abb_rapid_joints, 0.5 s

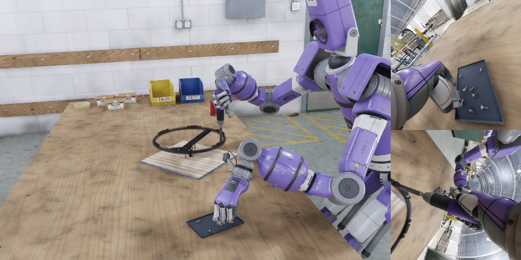R joints 59 48 -7 113 104 -69 -113, 528 -159 253, 80 46 -39, -51 86 -4, 0, tips 65 96 79, 21 40 86, 5 32 75, -11 26 60. L joints 56 25 -21 101 -2 -98 60, 563 271 19, 1 1 -100, -72 -70 -1, 5, tips 17 -32 106, 18 -62 107, 6 -44 74, -10 -40 66. Torso joints 362. Base. Camera 765 1236 646, -12 -94 -32, -99 14 -4
T_ROB_R: MoveAbsJ [59.5,47.6,-7.1,112.9,104.0,-68.8,-113.4], vmax, fine, tool0;
T_ROB_R: g_MoveTo 0.0;
T_ROB_R: Set_thumb [65.5,95.6,78.9];
T_ROB_R: Set_index [21.0,39.5,86.2];
T_ROB_R: Set_middle [4.9,31.8,74.9];
T_ROB_R: Set_ring [-11.1,25.7,59.7];
T_ROB_L: MoveAbsJ [56.5,24.5,-20.8,100.9,-1.5,-98.4,59.6], vmax, fine, tool0;
T_ROB_L: g_MoveTo 5.4;
T_ROB_L: Set_thumb [17.4,-32.3,106.2];
T_ROB_L: Set_index [17.9,-61.8,107.5];
T_ROB_L: Set_middle [6.3,-43.6,74.5];
T_ROB_L: Set_ring [-10.3,-40.0,65.6];
Set_torso [361.8];
Set_base [0.0,0.0,0.0];

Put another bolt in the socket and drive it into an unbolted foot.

T_ROB_R: MoveAbsJ [61.9,47.8,-7.1,113.1,104.5,-69.4,-111.4], vmax, fine, tool0;
T_ROB_R: Set_thumb [64.0,95.7,79.8];
T_ROB_R: Set_index [21.1,39.1,78.6];
T_ROB_R: Set_middle [5.5,34.4,65.8];
T_ROB_R: Set_ring [-11.0,29.9,53.6];
T_ROB_L: MoveAbsJ [57.6,22.9,-22.3,96.4,-1.6,-94.4,58.7], vmax, fine, tool0;
T_ROB_L: g_MoveTo 5.6;
T_ROB_L: Set_thumb [17.5,-32.1,106.2];
T_ROB_L: Set_index [17.4,-61.8,107.4];
T_ROB_L: Set_middle [6.4,-43.1,74.5];
T_ROB_L: Set_ring [-10.4,-40.0,65.7];
Set_base [0.2,0.1,0.0];
